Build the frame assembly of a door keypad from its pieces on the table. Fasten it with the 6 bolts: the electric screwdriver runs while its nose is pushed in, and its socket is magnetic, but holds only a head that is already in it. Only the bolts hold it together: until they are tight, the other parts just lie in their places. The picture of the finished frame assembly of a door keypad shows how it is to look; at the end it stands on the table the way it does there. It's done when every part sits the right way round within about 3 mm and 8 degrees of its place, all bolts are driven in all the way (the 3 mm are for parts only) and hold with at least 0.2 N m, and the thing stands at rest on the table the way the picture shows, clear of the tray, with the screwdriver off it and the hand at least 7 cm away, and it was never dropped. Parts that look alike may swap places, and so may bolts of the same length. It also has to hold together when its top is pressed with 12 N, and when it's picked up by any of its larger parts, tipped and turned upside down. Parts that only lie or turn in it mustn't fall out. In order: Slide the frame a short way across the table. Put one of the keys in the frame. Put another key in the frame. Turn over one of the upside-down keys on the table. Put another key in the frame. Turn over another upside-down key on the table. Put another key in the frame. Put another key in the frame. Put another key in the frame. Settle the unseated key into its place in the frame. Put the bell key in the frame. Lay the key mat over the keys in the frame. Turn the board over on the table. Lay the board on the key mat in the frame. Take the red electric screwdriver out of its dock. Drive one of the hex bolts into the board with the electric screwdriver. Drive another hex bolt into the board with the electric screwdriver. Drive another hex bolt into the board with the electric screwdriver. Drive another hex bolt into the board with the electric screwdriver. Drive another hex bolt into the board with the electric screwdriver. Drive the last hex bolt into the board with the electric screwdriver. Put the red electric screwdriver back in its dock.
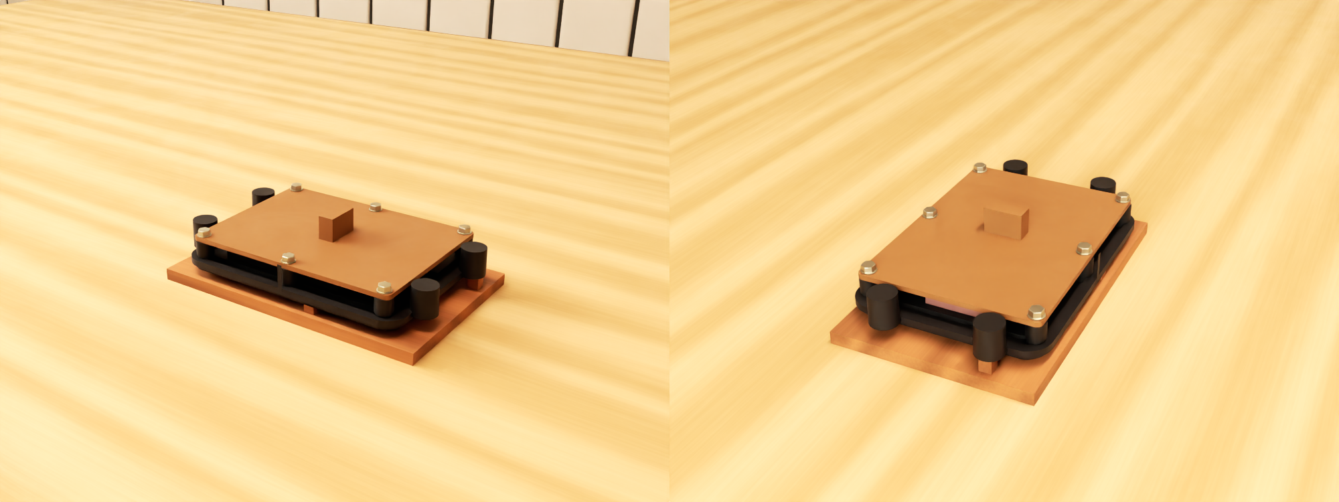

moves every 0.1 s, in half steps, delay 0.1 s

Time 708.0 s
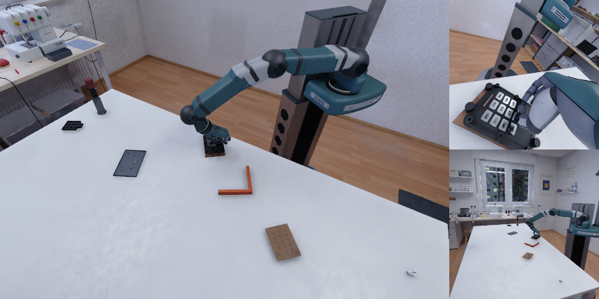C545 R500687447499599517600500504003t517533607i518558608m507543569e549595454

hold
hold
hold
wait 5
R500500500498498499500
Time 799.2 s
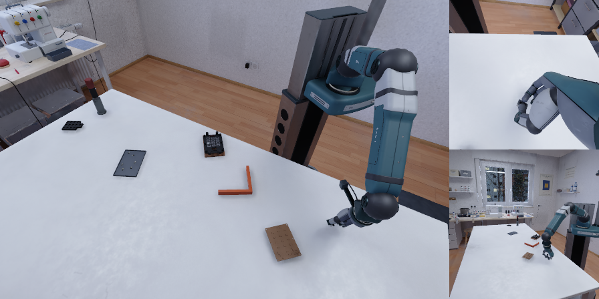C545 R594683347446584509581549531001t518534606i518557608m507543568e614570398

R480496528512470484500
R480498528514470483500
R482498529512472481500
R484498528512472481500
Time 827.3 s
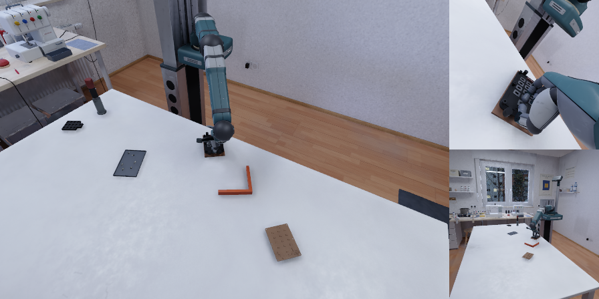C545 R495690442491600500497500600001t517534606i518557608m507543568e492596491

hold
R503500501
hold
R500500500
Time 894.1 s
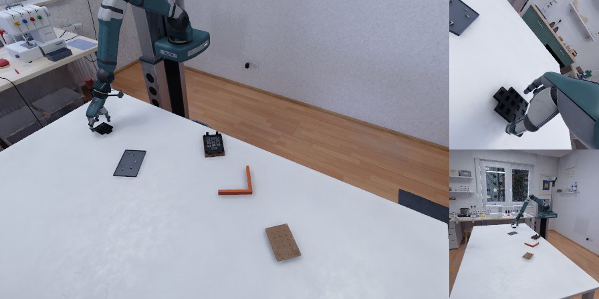C545 R356686478494600504446500416051t515501624i515592625m506544574e400558538

hold
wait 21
R500506500
R500514500
R500518500
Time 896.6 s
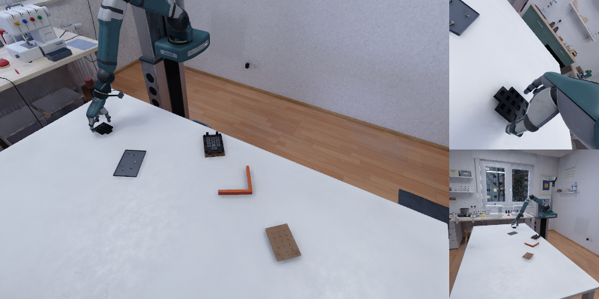C545 R356687478494600504446500416051t515501624i515592625m506544574e400559538

R500516500
hold
R500502500
hold
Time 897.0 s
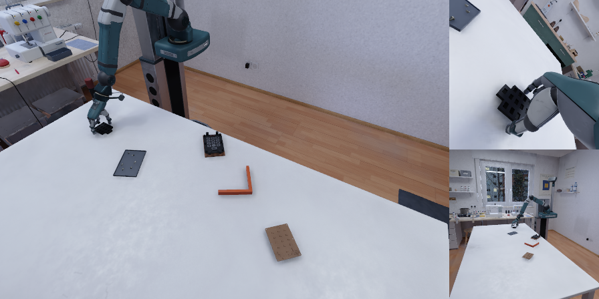C545 R356690477494600504446500416051t515501624i515592625m506544574e399561537

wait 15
Rt500505500i500496500
hold
Rt500505500i500496500
Rt500504500i500495500
Rt500504500
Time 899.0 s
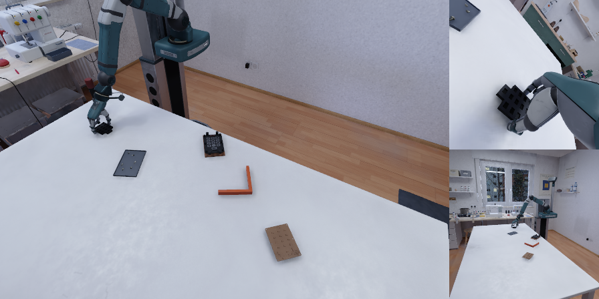C545 R356690477494600504446500416044t515506624i515588625m506544574e399561537

Rt500504500i500495500
Rt501500500i500499500
Rt500504500i500495500m500500499
Rt501509500i501491500m500500497
Rt501512500i501488500
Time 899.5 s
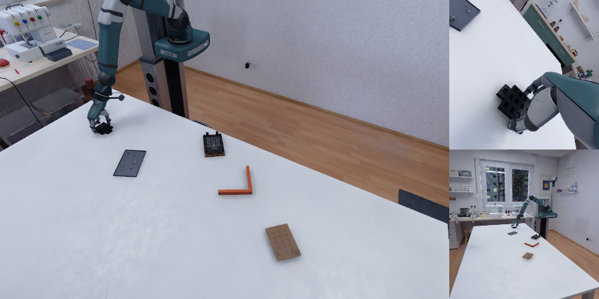C545 R356690477494600504446500416041t515508624i515585625m506544574e399561537

Rm500500497
Rt500512499i500488499m500500497
Rm500500497
Rt500512499i501488499m500500497
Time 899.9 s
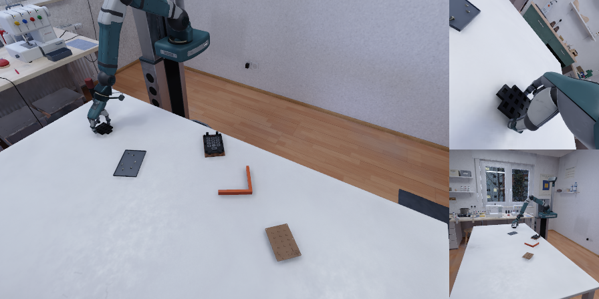C545 R356690477494600504446500416040t515509625i515583626m506544570e399561537

Rm500500497
Rm500500497
Rm500500497
Rm500500497
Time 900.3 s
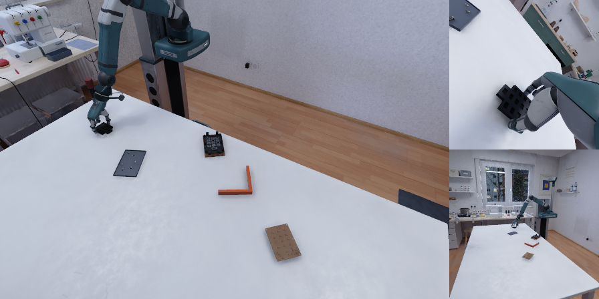C545 R356690477494600504446500416040t515509624i515583626m506544566e399561537

hold
Rm500501498
hold
hold
R500490500
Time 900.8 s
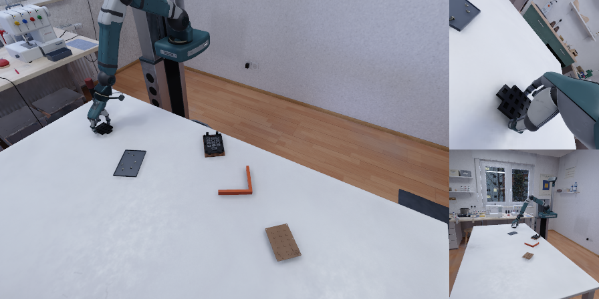C545 R356690477494600504446500416040t515509624i515583626m506545563e399561537

R502474499
R496456500500502500500
R486446502
R464448502499506498500
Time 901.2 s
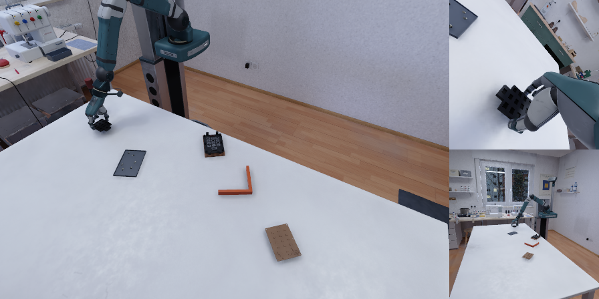C545 R356683477494600504445500416040t515509624i515583626m506545563e400557539

R437460505499512498500
R416474507499516498500
R410488508499516498500t501512499
R419496508497514499500
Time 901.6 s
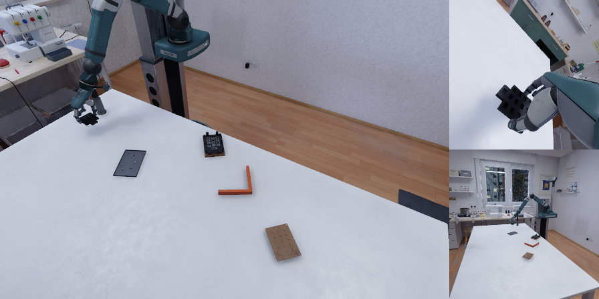C545 R341675478496600504437500422040t515509624i515583626m506545563e398555543

R436498508497512499500
R459500506
R482500503500502500500
hold
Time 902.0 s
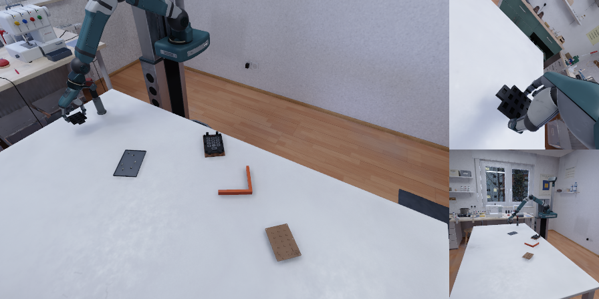C545 R330675479497600503432500427040t515509624i515583626m506545563e392559545

hold
hold
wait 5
B502500500
B505500500
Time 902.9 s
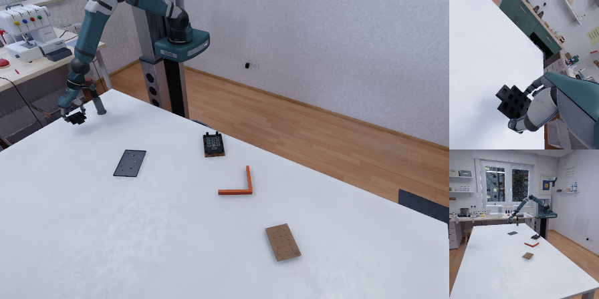C545 R330675480497600503432500427040t515509624i515583626m506545563e392559545

B510500500
B516500500
B521500500
B525500501
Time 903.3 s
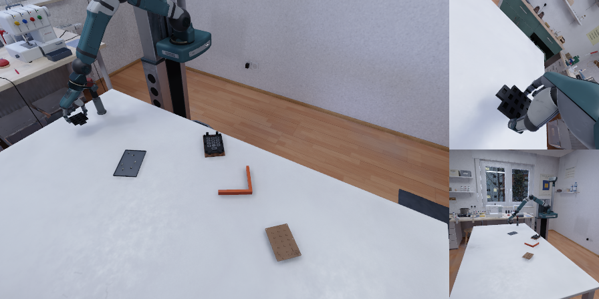C545 R333675477497600503432500427040t515509624i515583626m506545563e396559542

B530500501
B535500501
B539500500
B543500501
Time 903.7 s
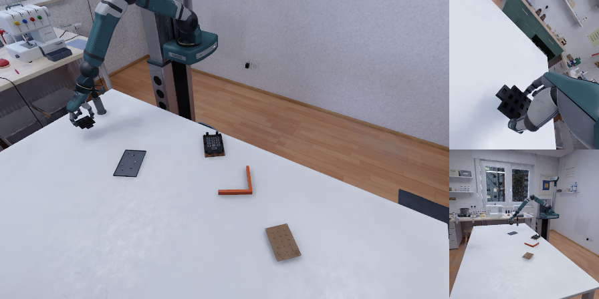C545 R344675471497600503432500427040t515509624i515583626m506545563e407559536

B548500501
R502498499i500489499 B552500501
B555500501
B558500501
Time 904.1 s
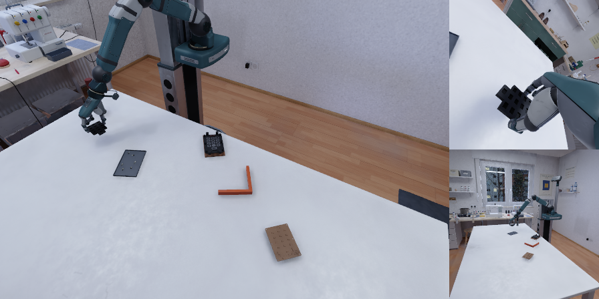C545 R363675460497600503432500426040t515509624i515583626m506545563e425559525

B561500501
B564500501
R502500499 B566500501
B568500501
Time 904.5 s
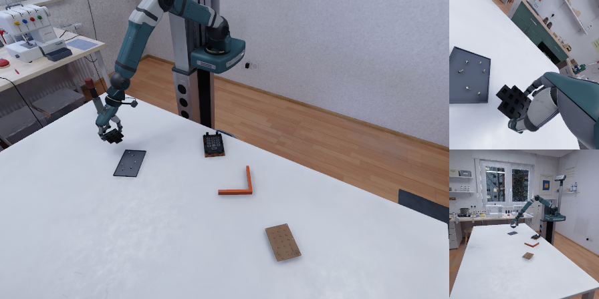C545 R386675446497600503433500426040t515509624i515583625m506545563e448559512

B570500501
B572500501
B573500501
B574500501
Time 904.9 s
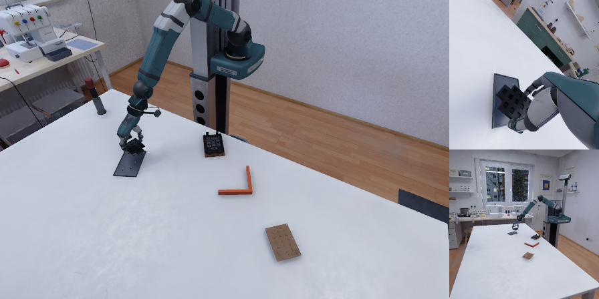C545 R413675430497600503433500426040t515509624i515583625m506545563e474559496

B574500501
R502500499 B574500502
B574500502
B573500501
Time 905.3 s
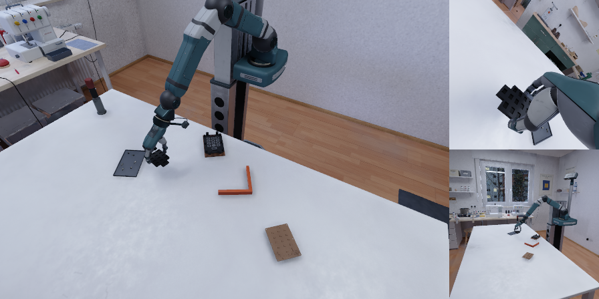C545 R441675413497600503433500426040t515509624i515583625m506545563e503559479

B572500501
B571500501
B570500501
B567500501
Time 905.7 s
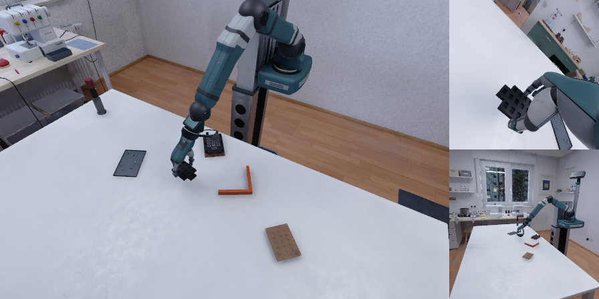C545 R470675397497600503433500425040t515509624i515583625m506545563e531559463

B566500501
B563500501
B560500501
B557500501
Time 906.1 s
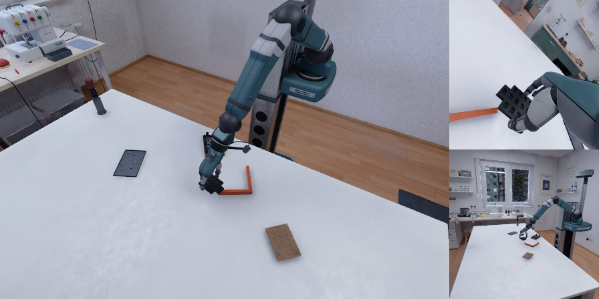C545 R495675382497600503434500425040t515509624i515583625m506545563e556559449

B553500501
B550500501
B546500501
B542500501
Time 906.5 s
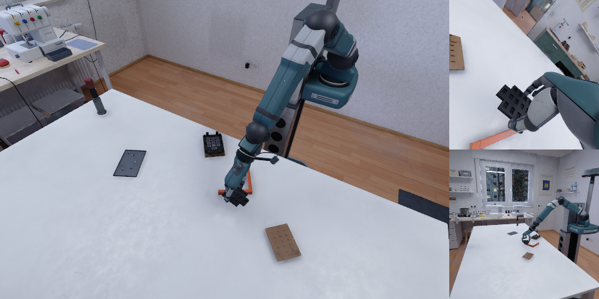C545 R516675370497600503434500425040t515509624i515583625m506545563e577559437

R499500503t500512499 B538500501
B533500501
R496498501 B528500500
Ri502488499 B524500500
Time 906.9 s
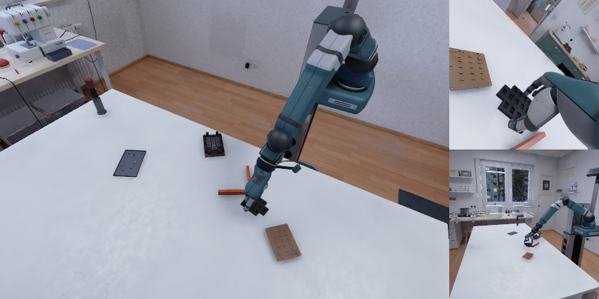C545 R531675362497600503434500425040t515509624i515584625m506545563e592559429

B519500500
Ri501488499 B514500500
R500500500 B509500500
hold
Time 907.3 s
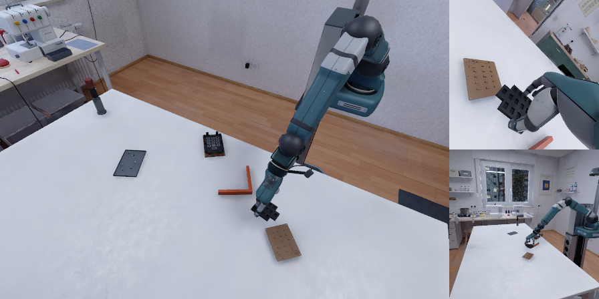C545 R538675358497600503434500425040t515509624i516583625m506545563e599559424

R499500503 B501500495
R489500511500502500500 B500500486
R476500520498506501500 B500500473
R465500530498510501500 B500500462
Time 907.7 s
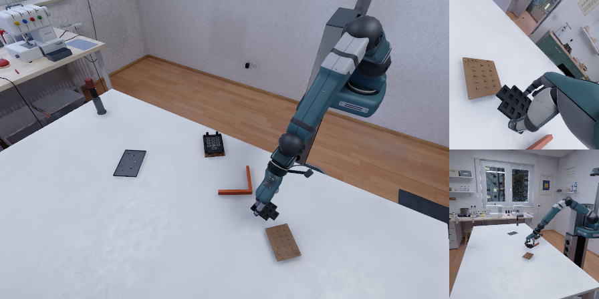C545 R536675360497600503432500427040t515509624i515583625m506545563e599559425

R461500537500510500500 B500500452
R463500538500508500500 B500500444
R468500537500508500500 B500500436
R475498536500508500500 B500500430
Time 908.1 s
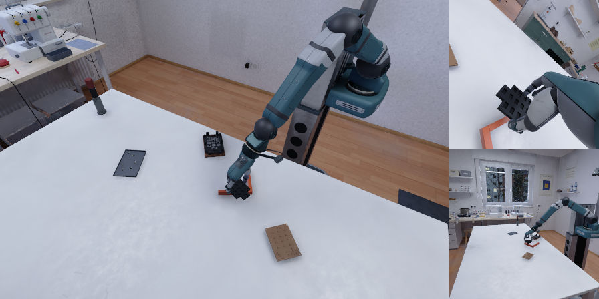C545 R513675383498600503418500442040t515509624i515583625m506545563e588560435

R479498530500506500500 B500500425
R485498526500504500500 B500500424
R492500515500504500500 B500500423
Rt501512500 B500500424
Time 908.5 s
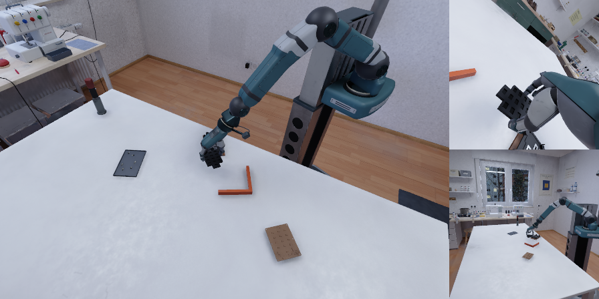C545 R491675421499600504406500466040t515509624i515583625m506545563e577560450

B500500427
R503498497502498501500 B499500432
R505498486502496501500 B499500439
R506500473500496500500 B500500448
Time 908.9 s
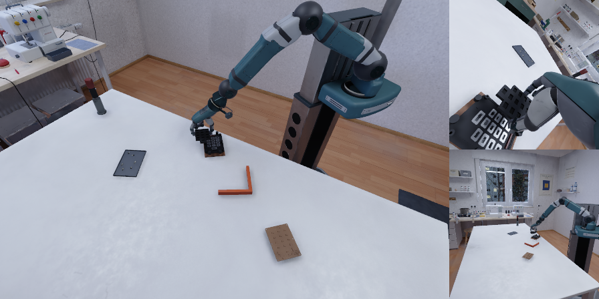C545 R480675456500600504401500488040t515509624i515583625m506545563e571560465

R506500464500494500500 B500500457
R506500457500492500500 B500500467
R504500453500492500500 B500500478
R507500445500490500500 B500500491
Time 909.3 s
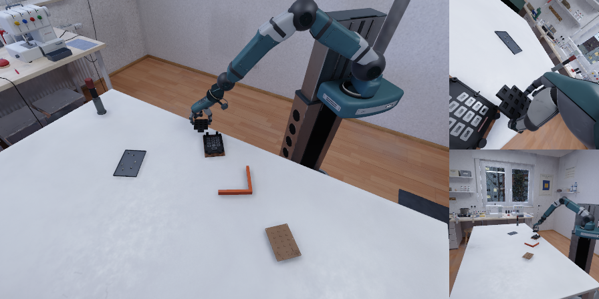C545 R479675470500600504400500497040t515509624i515583625m506545563e570560471

R507500443500490500500
R506500454500492500500
R503500470t500512499
R502500486500498500500
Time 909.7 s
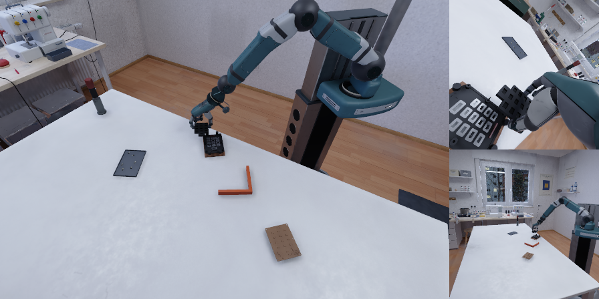C545 R479675462500600504400500492040t515509624i515583625m506545563e570559467

R501500494
hold
hold
hold
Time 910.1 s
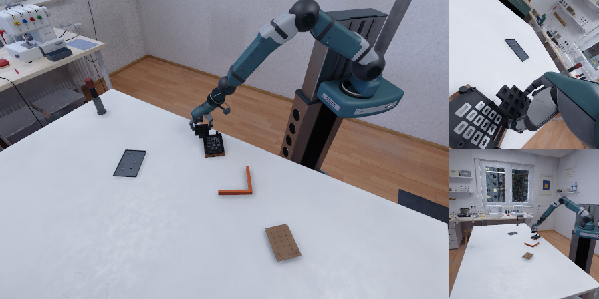C545 R480675460499600504400500491040t515509624i515583625m506545563e570559467

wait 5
E507500
E528500
E560500
E592500
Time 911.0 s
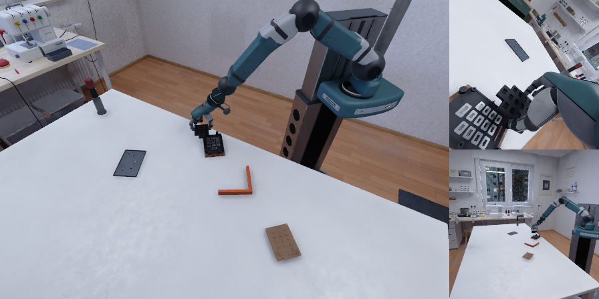C545 R480675460499600504400500491040t514509624i515583625m506545563e570559466

E616500
E625500
E617500
E594500
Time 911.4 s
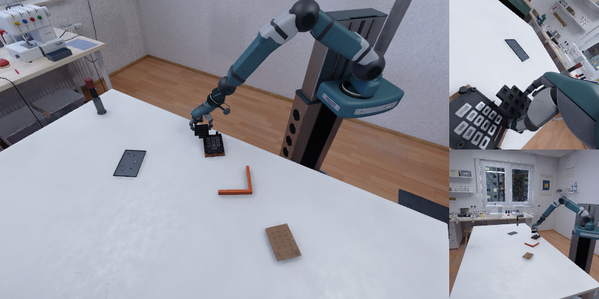C545 R480675460499600504400500491040t514509624i515583625m506545563e570559467

E559500
hold
Rt501512499
hold
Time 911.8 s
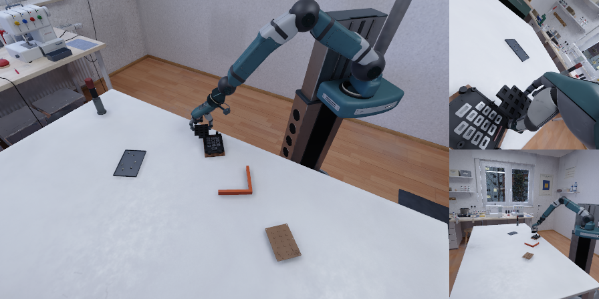C545 R480675460499600504400500491040t514509624i515583625m506545563e570559467

hold
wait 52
R494500489500498500500
R490498476500496500500
R488500470500496500500
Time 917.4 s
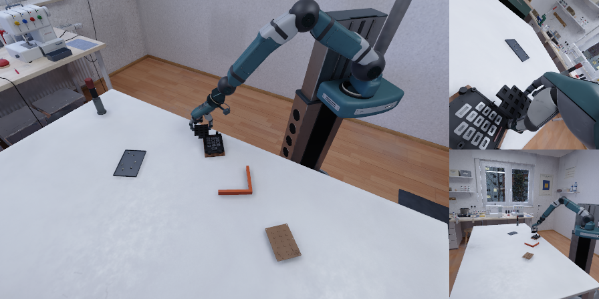C545 R479675459499600504400500490040t515509624i515583625m506545563e569560466

R489500472500496500500
R492498482
hold
hold
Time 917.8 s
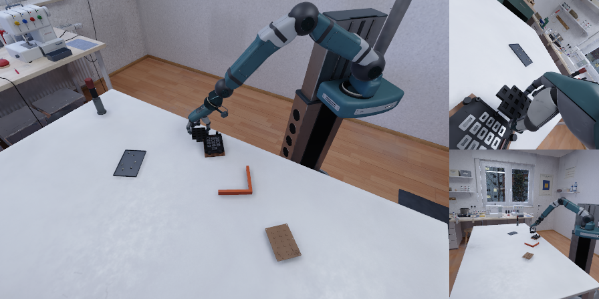C545 R477675454500600504401500488040t515509624i515583625m506545563e569561464

hold
hold
hold
R500500500
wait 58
Rt502512499
hold
hold
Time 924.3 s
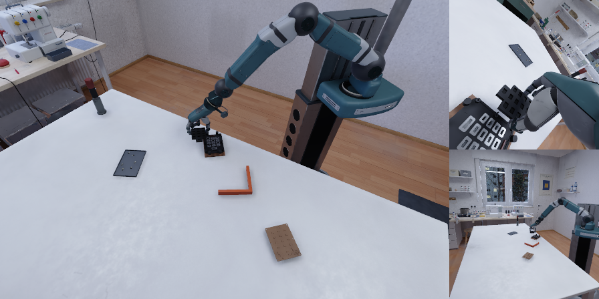C545 R477675454499600504401500488040t515509624i515583625m506545563e569561464

hold
Rt500512500
hold
hold
hold
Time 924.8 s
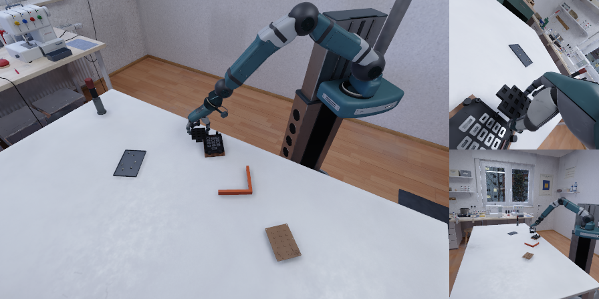C545 R477675454499600504401500488040t516509624i515583625m506545563e569561464

hold
hold
Rt500512499
hold
hold
hold
hold
hold
hold
Rt500512499
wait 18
Rt500512499
hold
hold
hold
hold
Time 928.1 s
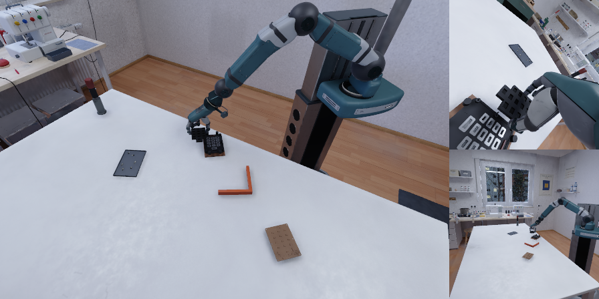C545 R477675454499600504401500488040t515509624i515583625m506545563e569561464

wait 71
R502500499
R519502500500500500500
R540506500
R552510500
R557512501
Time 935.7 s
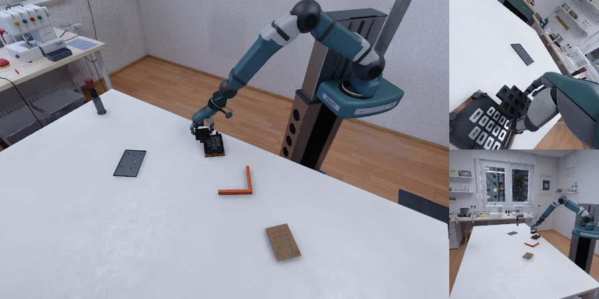C545 R482676454499600504401500487040t515509624i515583625m506545563e570559464

R551514500497502499500
R540516502
R523520501
R508524499
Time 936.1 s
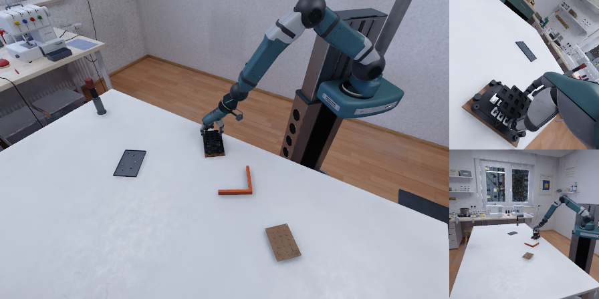C545 R492679454499600503401500488040t515509624i515583625m506545563e572555464

R502518499
Rt501512500
hold
R500500500
